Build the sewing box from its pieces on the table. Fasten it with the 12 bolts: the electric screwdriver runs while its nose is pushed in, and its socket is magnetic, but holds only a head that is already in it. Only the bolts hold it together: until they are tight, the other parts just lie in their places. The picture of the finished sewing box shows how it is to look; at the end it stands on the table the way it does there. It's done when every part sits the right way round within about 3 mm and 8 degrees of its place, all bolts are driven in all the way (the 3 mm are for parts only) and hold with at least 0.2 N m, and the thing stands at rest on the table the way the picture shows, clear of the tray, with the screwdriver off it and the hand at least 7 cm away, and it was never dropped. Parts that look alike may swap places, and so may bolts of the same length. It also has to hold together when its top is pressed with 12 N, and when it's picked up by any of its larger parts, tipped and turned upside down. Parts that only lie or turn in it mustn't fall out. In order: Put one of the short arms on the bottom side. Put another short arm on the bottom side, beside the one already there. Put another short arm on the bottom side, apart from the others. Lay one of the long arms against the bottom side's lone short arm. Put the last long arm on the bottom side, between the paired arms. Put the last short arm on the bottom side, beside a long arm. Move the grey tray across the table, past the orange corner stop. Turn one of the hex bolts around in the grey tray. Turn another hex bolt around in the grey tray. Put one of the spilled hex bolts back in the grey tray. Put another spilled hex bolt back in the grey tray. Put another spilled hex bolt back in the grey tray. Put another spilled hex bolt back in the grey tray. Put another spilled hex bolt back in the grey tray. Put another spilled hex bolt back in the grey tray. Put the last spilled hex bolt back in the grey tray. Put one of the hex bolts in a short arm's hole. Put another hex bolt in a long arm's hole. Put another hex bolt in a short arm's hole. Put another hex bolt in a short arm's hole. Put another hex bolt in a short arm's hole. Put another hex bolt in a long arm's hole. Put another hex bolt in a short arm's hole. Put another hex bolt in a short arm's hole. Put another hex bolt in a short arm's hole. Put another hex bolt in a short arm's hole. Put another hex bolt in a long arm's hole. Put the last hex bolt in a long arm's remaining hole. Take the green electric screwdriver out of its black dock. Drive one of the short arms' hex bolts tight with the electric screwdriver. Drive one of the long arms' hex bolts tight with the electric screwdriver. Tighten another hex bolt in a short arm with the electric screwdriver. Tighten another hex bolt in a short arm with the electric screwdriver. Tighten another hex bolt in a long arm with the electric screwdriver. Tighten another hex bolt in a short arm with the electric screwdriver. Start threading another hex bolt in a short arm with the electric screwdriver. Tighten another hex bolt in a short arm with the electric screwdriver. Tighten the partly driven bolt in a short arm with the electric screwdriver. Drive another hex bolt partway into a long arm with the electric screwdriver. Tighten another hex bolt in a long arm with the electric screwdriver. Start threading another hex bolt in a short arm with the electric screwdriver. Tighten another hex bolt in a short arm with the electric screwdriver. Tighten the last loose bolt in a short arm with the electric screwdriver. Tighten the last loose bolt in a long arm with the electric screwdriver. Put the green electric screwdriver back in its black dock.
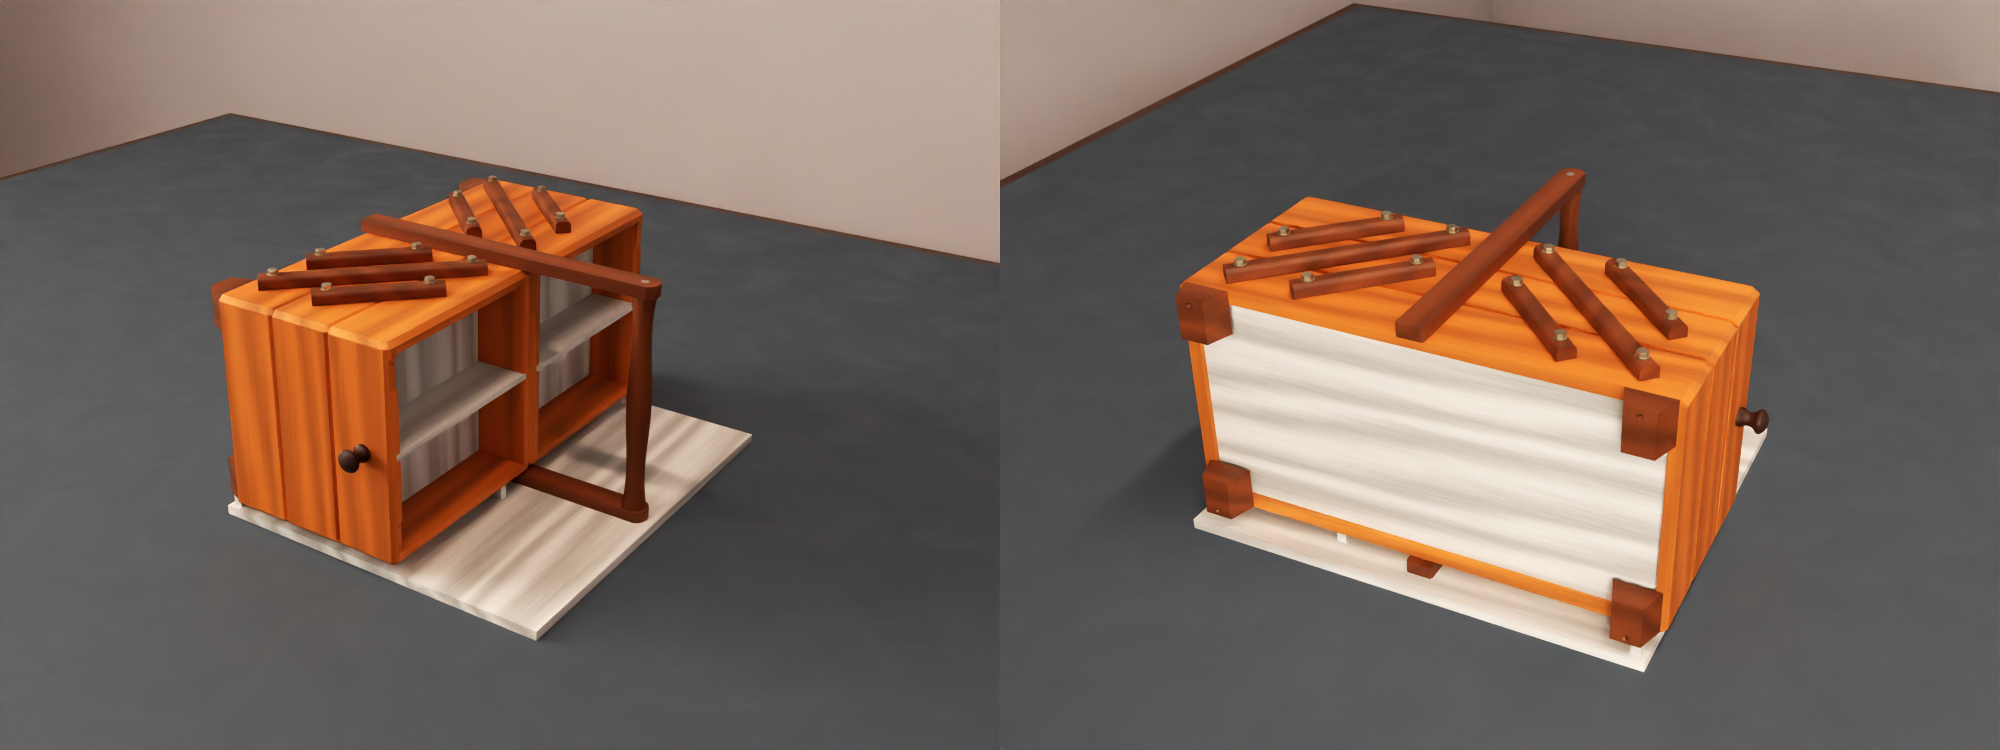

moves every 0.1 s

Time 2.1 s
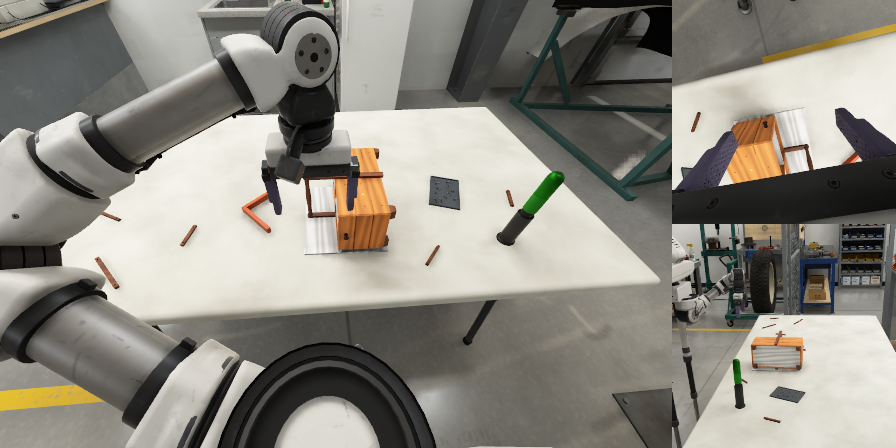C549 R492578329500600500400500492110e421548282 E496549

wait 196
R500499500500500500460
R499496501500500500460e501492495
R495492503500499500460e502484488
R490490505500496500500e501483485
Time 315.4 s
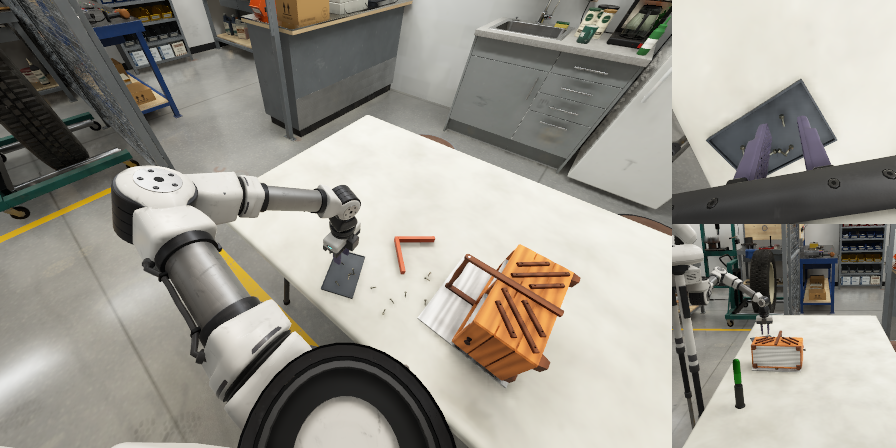C549 R506663360500600501561499579030e441562314 E505549

R523479495498498498500
R533480495498497498500
R543484492498497497500
R549488490497497497500
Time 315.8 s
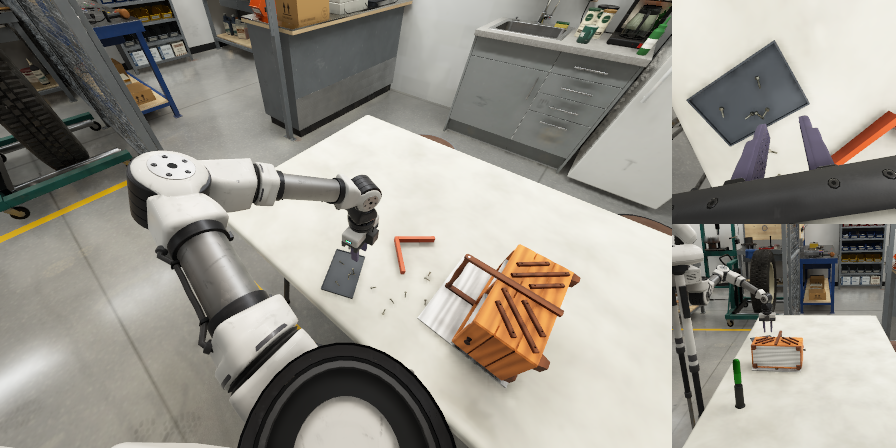C549 R521654357504600498558499582034e446558318 E505549

R552492489497496496500
R553494491497496496500
R554498492498496496500
R554502492498496496500
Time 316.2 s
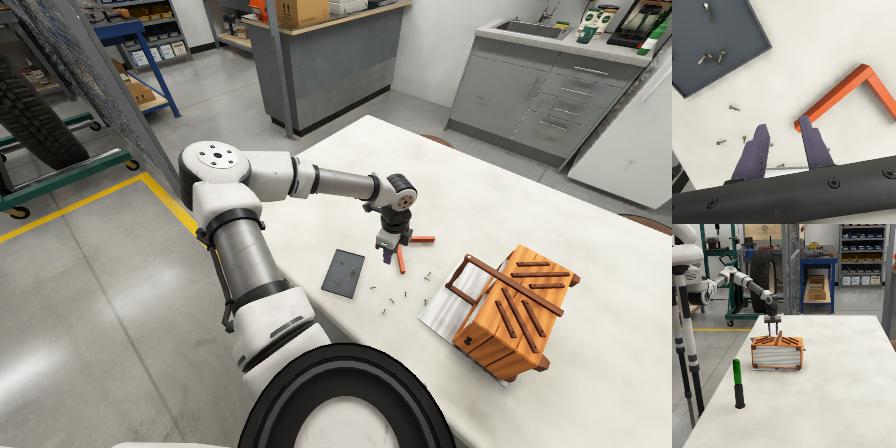C549 R543653354509599495553500585034e457560327 E505549

R550506491498497496500
R544508491498497497500
R537511492498497497500
R530513493
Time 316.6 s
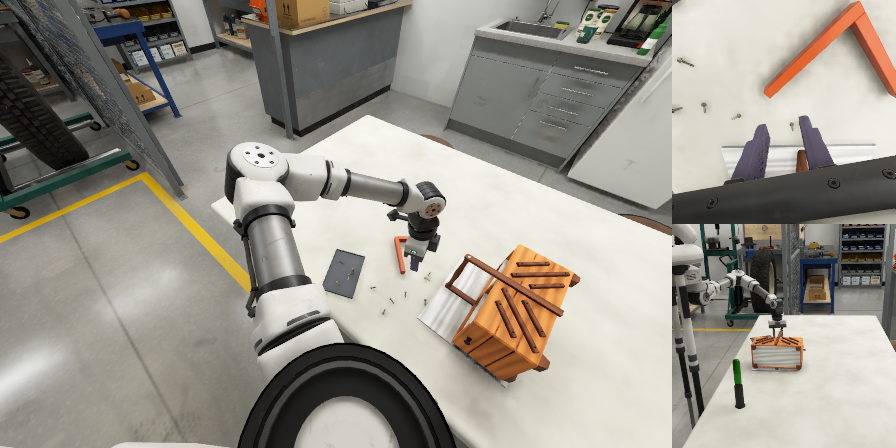C549 R561656350513599492549500587034e470565334 E505549

R522513495500499498500
R516512497
R508510499
R504508499
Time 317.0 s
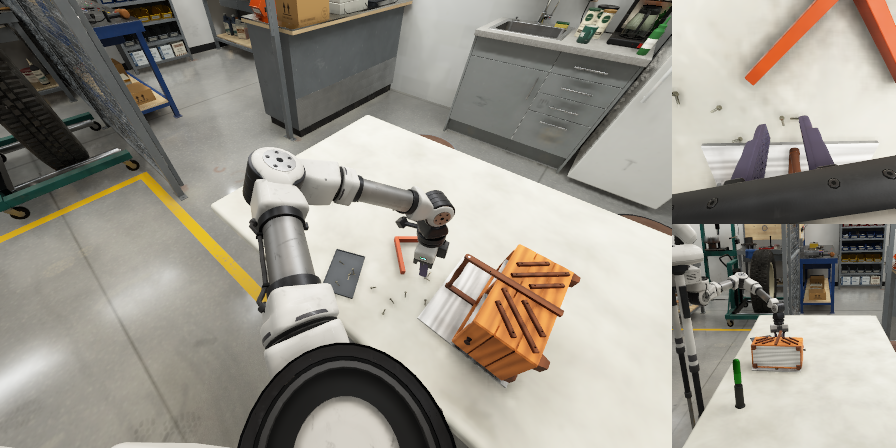C549 R566661349515599492549499587034e476569337 E505549

R501505500
hold
hold
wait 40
R500500500499500500497
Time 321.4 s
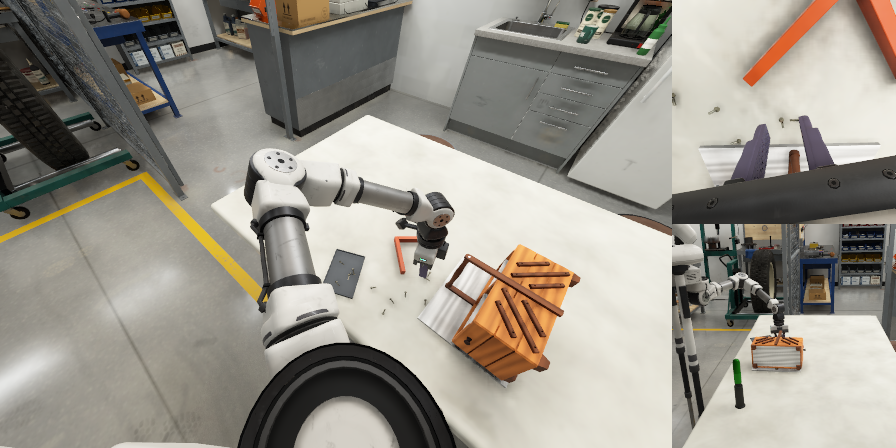C549 R567662349515599493549499587034e476570337 E505549

R501500498
R503501496500501500500
R504505495500504500500
R504510495500505500497
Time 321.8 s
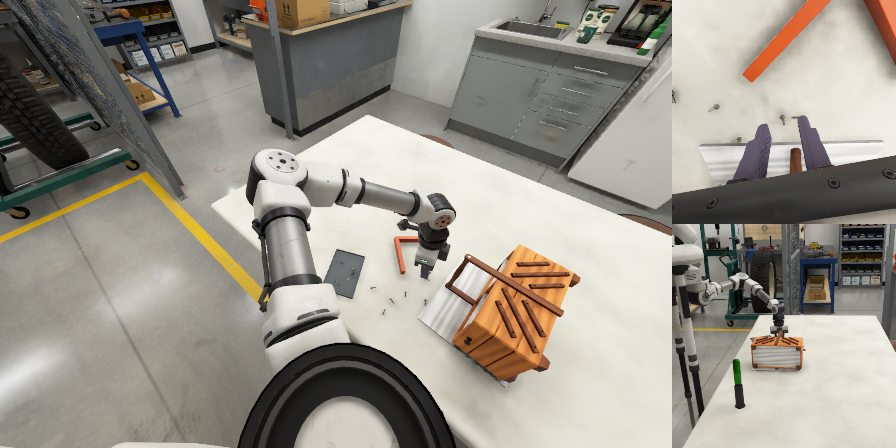C549 R567663348515599492551500586031e477570337 E505549

R503512497500504500500
R502511499500503500497
R500509500
R499508500500500500497
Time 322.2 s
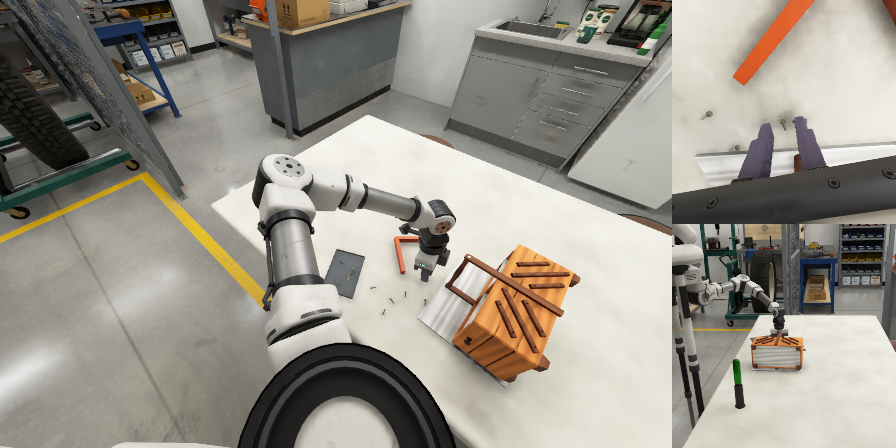C549 R568667347514599491555500584025e478573338 E505549

R499506500
R500505500500500500497
R500503500
R500502500500500500497
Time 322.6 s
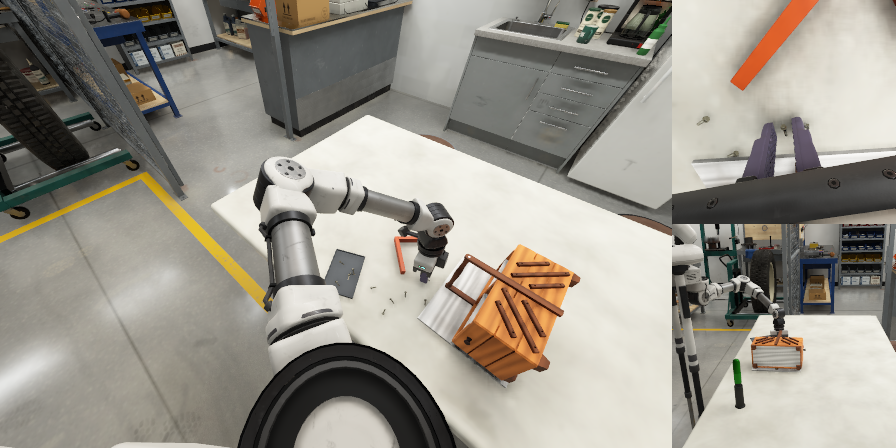C549 R568669347514599491555500584019e479574338 E505549

hold
R500500500500500500497
hold
R500500500500500500497
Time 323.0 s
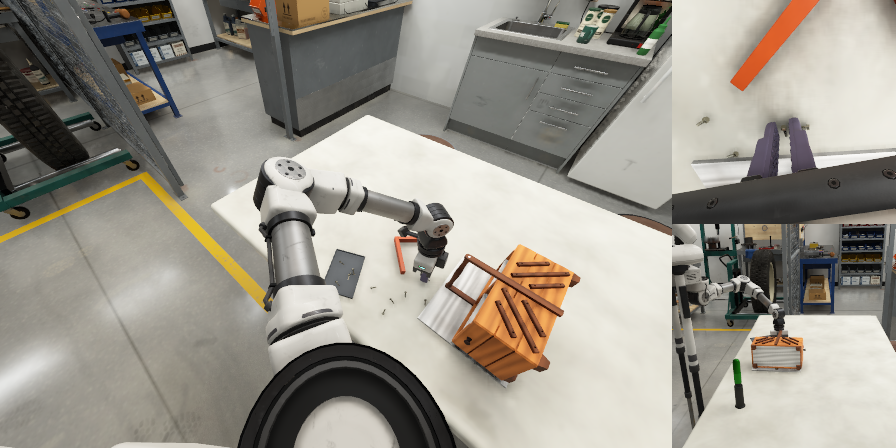C549 R568669347514599491555500584013e479574338 E505549

hold
R500500500500500500497
hold
hold
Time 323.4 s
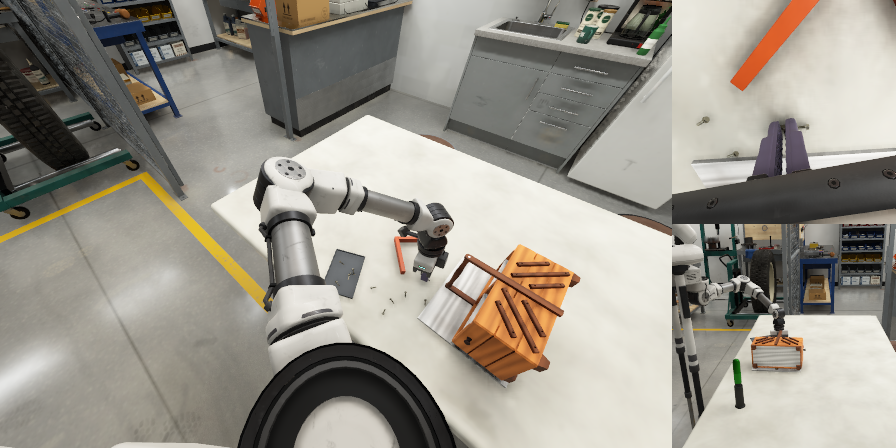C549 R568669347514599491555500584006e479574338 E505549

R500500500500500500497
hold
hold
hold
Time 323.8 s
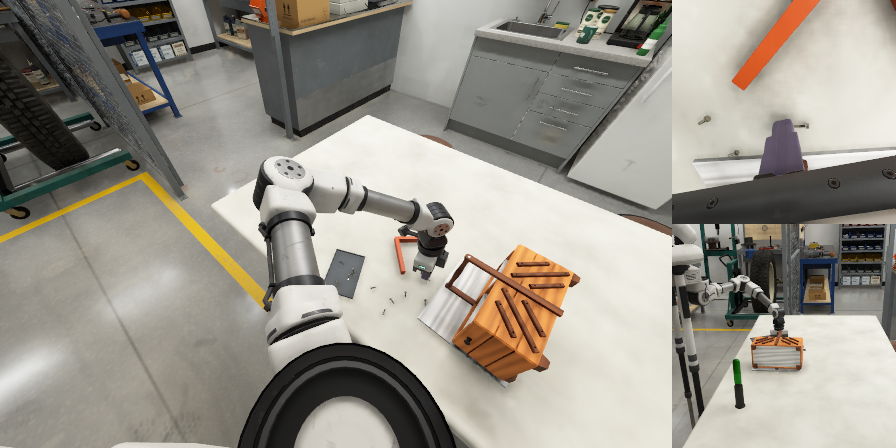C549 R568669347514599491555500584000e479574338 E505549

R500500500
hold
hold
hold
